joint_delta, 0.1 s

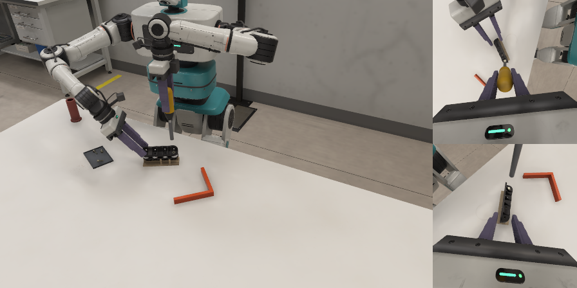R joints 80 31 -91 90 -69 62 -60, 439 0 67, -20 54 -82, 94 35 0, 40. L joints 104 31 -81 106 -74 101 -9, 402 102 244, 0 -1 -100, -100 -7 0, 36. Torso joints 303. Base. Camera 1291 561 799, -77 -25 -59, -30 95 -2

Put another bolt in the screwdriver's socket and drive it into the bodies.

R535548504542494505568472 L501500501500501501500464 B500500500
